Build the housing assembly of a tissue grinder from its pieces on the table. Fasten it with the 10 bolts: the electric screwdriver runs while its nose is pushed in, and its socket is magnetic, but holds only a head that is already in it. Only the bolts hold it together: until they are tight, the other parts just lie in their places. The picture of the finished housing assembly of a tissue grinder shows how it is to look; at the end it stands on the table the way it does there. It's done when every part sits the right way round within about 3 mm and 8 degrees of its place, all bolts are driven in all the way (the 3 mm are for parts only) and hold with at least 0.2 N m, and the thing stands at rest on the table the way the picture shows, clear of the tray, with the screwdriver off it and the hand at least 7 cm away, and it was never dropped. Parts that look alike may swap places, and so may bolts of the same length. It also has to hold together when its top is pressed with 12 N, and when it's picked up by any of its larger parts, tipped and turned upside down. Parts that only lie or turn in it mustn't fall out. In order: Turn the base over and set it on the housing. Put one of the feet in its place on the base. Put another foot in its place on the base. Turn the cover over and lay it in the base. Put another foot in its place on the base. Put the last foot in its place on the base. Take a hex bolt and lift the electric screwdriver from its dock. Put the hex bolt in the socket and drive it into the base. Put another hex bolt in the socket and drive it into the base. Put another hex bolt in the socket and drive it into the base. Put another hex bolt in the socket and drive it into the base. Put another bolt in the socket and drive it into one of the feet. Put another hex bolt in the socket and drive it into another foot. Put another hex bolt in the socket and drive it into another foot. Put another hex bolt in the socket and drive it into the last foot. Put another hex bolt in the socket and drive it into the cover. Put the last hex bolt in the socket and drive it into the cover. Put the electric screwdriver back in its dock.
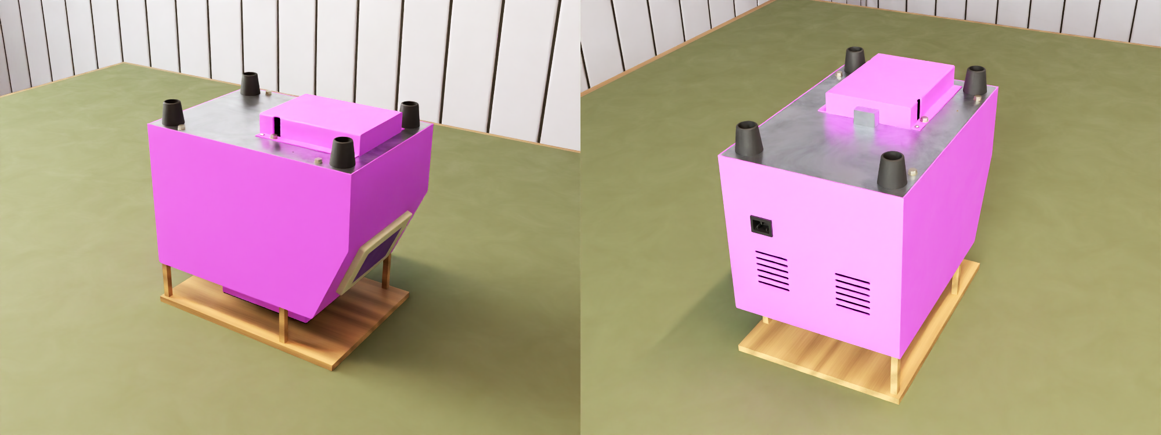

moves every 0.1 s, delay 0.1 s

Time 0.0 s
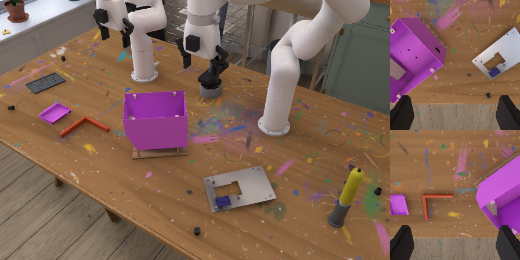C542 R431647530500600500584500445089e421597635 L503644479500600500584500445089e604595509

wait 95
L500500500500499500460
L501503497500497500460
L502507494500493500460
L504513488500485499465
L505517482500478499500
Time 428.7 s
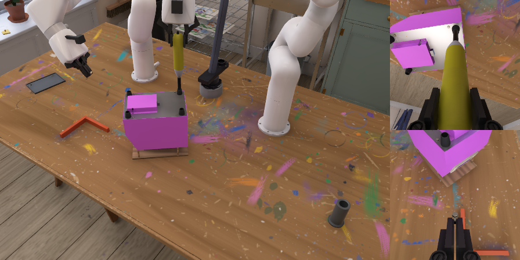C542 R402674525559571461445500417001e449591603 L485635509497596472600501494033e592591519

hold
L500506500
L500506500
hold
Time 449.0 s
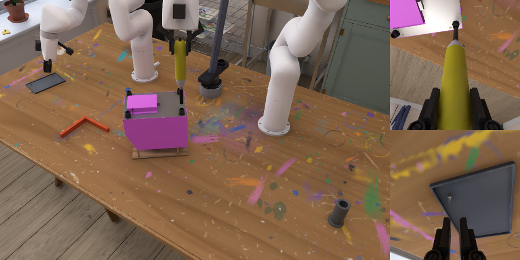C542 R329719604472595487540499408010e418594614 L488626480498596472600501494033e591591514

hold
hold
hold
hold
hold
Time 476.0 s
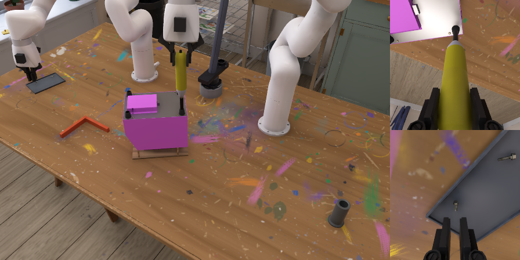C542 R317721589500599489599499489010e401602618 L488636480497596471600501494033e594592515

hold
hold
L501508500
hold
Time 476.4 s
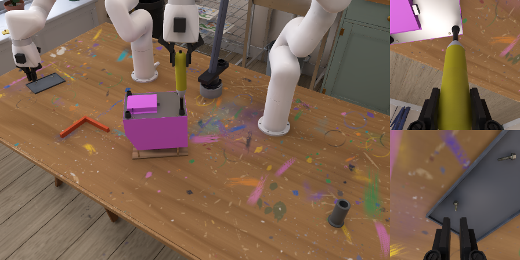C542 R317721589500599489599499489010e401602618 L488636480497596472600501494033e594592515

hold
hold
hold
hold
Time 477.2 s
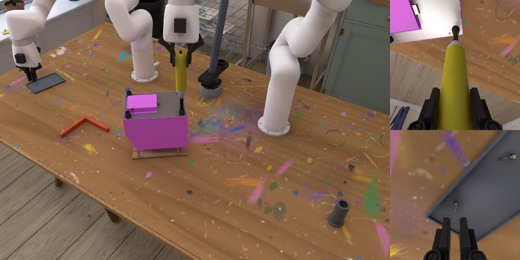C542 R317721589500599489599499489010e401602618 L488636480497596472600501495033e594592515

hold
hold
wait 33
R500502500 L500505500
R500505500500499500500 L500503500
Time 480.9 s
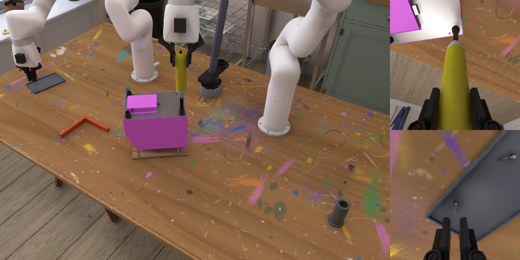C542 R317721589499599489599499489010e401602618 L488636480497596472600501494033e594592515

R501509499 L500497500
R501511499500498500500 L500490500e498500496
R502512499 L500483500
R500510500 L497474500501501501500
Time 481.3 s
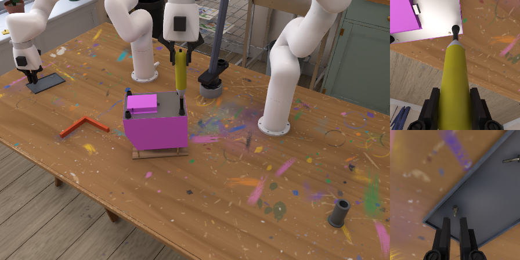C542 R317725588500599489600499492010e399603619 L488634480497596472600501494033e594592514

R500507499500499501500 L490472503502503504500
R500505500 L481474508504505507500
R500503500 L471476512505508512500
R500503500500500500495 L463483515506510515500
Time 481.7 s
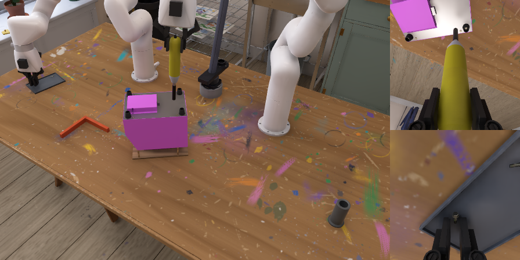C542 R317727588499599489600500493010e398604619 L481622483486597478599511488033e591591513

R500503500500500500495 L456492518507512518500
R500503500500500500495 L451498520508513520500
L450505520508513520500
R500502500500500500494 L451508521507513521500
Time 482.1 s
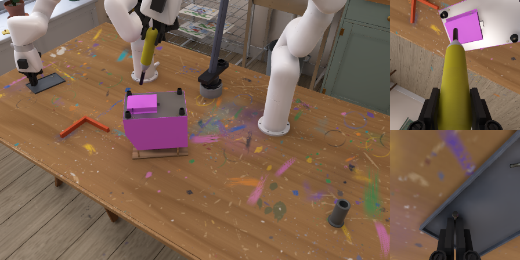C542 R317727588499599490600500493002e398604619 L461621491459591493589538473033e589591512

L453511521506511519500
L453513521505510518500
L460512518504508515500
L469511513503506512500
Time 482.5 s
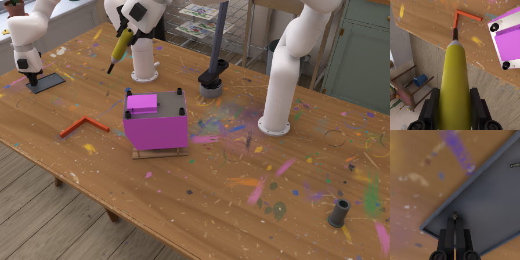C542 R317727588499599490600500493002e398604619 L443627499439579506573559465033e584591511

L479508508502503507500
L488506505501501504500
L494502502
hold
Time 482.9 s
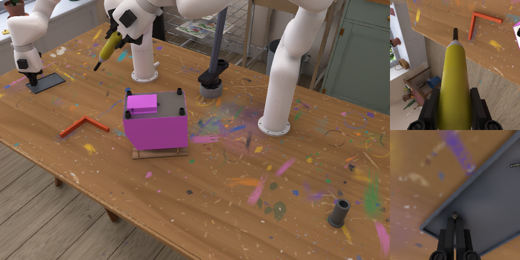C542 R317727588499599490600500493001e398604618 L437630501434575509568564464033e581590512

hold
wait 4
R501500501
R501497501
R502493501 L500499500501501501500
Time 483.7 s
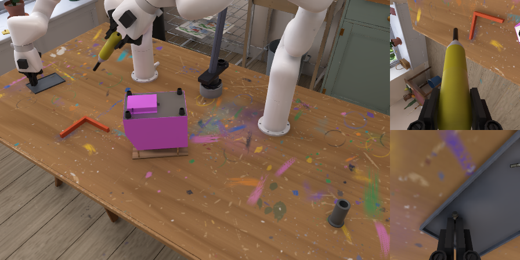C542 R317727588499599490600500493001e398604619 L436630501434575509568564464033e580590512

R501487499500498500500
R502482498499495499500
R503479497499489499500e511493503
R506477495498482499500
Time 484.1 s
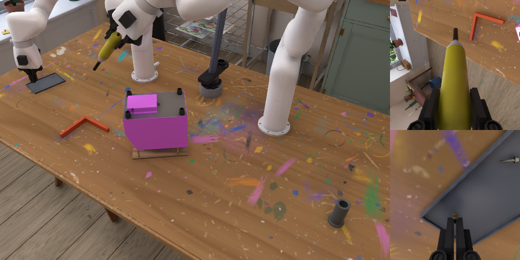C542 R318722588500599489600500497001e401602618 L436630501434574510567565464033e580590512

R512477490497474499500
R517476487496469499500
R521477484495464499500
R522478483494463499500e516493499
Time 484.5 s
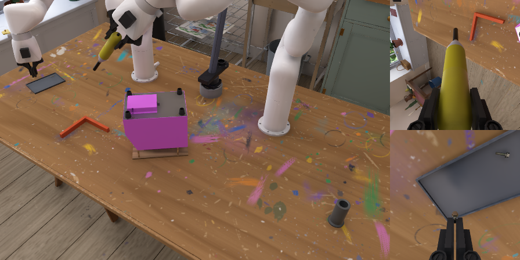C542 R324711583506599485591500541001e409598618 L436630501434574510567565464033e580590512

R523480482493461499500
R523483483493462500500
R524483482492462501500
R526484482491463501500
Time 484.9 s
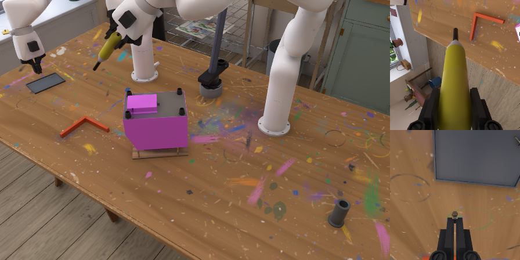C542 R334703575515597481556507583001e415595616 L436630501434574510567565464033e580590512

R527485482490463501500e516494492
R528485480489463501500
R528485479488462501500
R526485478488463502500
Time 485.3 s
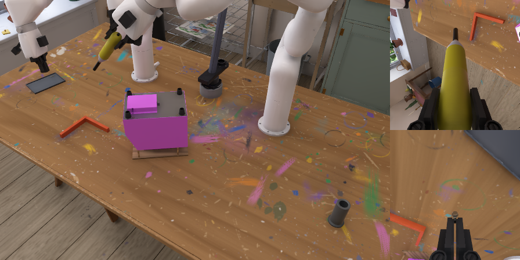C542 R344697568522595478513520597001e421593612 L436630501434574510567565464033e580590512

R526486478487463503500
R526487477486464503500
R527489479485465503500
R528490480484465504500
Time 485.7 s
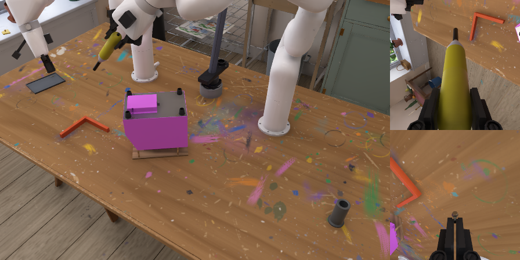C542 R354692559530592474462537585001e429591604 L436630501434574510567565464033e580590512

R528490480483465504500
R526490481483465505500
R525490481482466505500e513501490
R526489479481466505500
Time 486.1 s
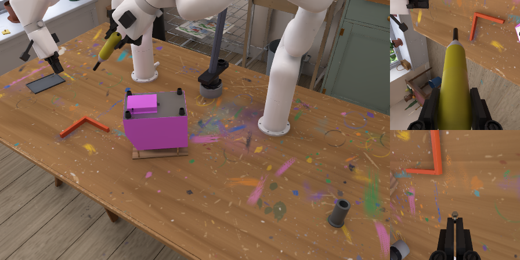C542 R366687551538587470425548545001e436591597 L436630501434574510567565464033e580590512

R526489481481468505500
R527489481480467506500
R528490480480468507500
R527489481479469507500e513501496
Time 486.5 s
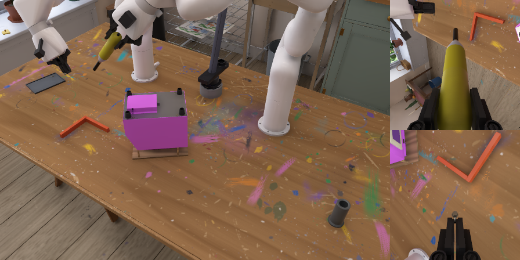C542 R378683542547582466412544486001e444592594 L436630501434574510567565464033e580590512

R528489481478469507500
R527490482477470507500
R528491481477471507500
R530490479479473507500e514502499
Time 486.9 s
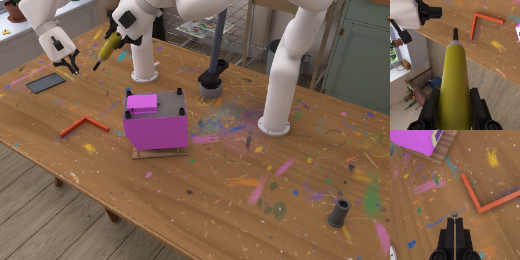C542 R390678534554575462425523438001e449592593 L436630501434574510567565464033e580590512

R529490479482477506500
R525491481486483505500
R519493486490489503500
R513495490494494501500
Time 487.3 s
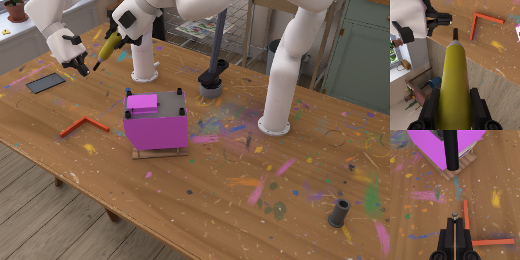C542 R400675527558572461442503419001e453593593 L436630501434574510567565464033e580590512

R507498495497498500500
R503499498499499500500
hold
hold
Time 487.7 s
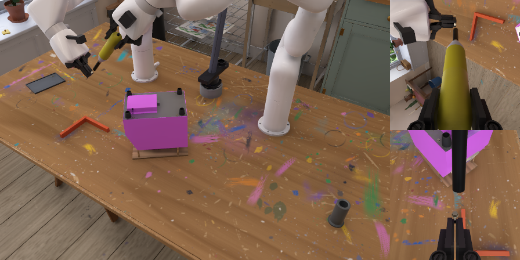C542 R403674525559571461445500416001e456593593 L436630501434574510567565464033e580590512

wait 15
R501499499
R502497497
R503494496
R504492496
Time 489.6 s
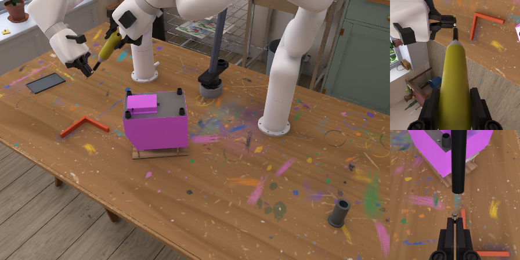C542 R403673525559571461445500417001e456593593 L436630501434574510567565464033e580590512

R505492496e508503497
R505493496
R504494497
R503495498
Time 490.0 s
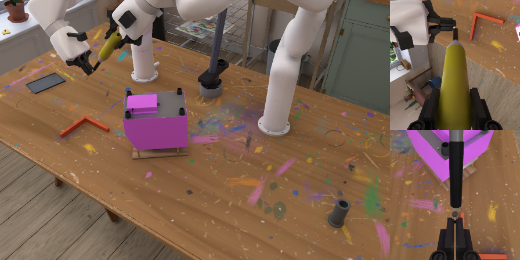C542 R405670523559571461445500417001e459594593 L436630501434574510567565464033e580590512

R503496498
R502497499
R502497499
R502498498
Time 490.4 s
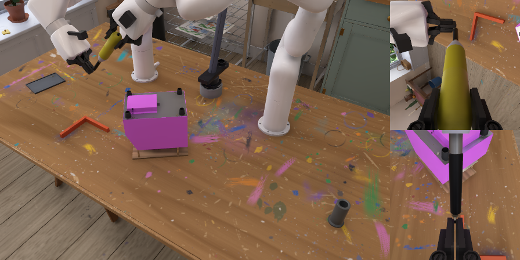C542 R406669522559571461445500417001e460595593 L436629501434574510567565464033e580590512

hold
R502499498 L500502501500499500500
R503500498
L499502501502497499500
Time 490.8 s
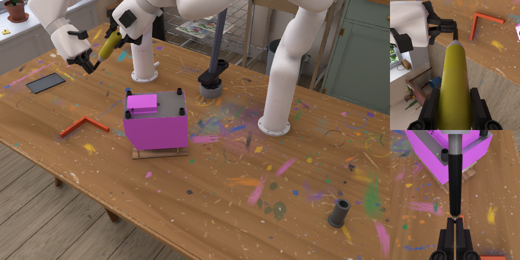C542 R406668522558571461445500417001e460595593 L437629501434574510567565464033e581590512

R502500499500500500500 L499502501504494498500
R501499499501500501500 L498502502506491496500
L499502502508488495500
R502498499501499502500 L499501502510486494500
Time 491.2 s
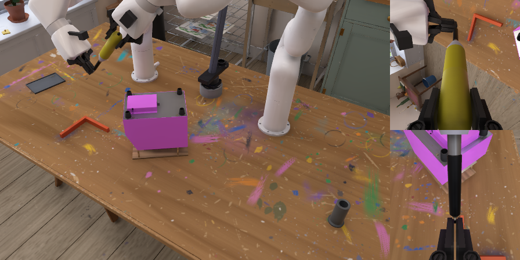C542 R406669522558572461444500417001e461595593 L437629501436576509572564473033e580590512

R501499499501499502500 L499502502511485494500
R501498499501500502500 L498501501511485493500
R501499499501500501500 L498502502511485494500
R501498499501500502500 L499501501511485494500
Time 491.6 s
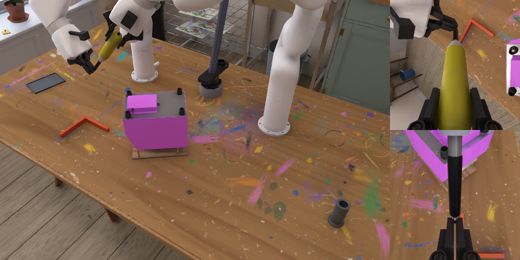C542 R406668521556574463445500417001e463596592 L437629501442581508581558497033e577590514

R501499499501499502500 L499501502511485494500
R500499500501500502500 L499500502511485494500
R501499500502500502500 L499500502511485494500
R501498500502500503500 L499500501511484493500
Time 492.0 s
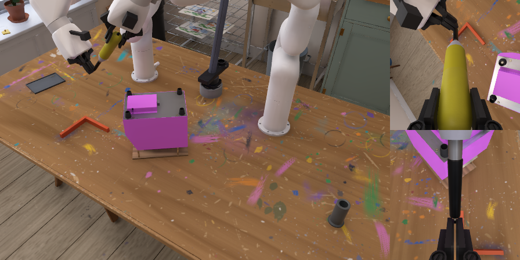C542 R406668521553577464445500417001e465596592 L437629501449586509584547527033e572590515

R500498499502499503500 L499500501510485494500
R499499499502500503500 L499501501511485494500
R500499500502500503500e506504496 L499502501511484494500
R500499500 L499501502511485493500
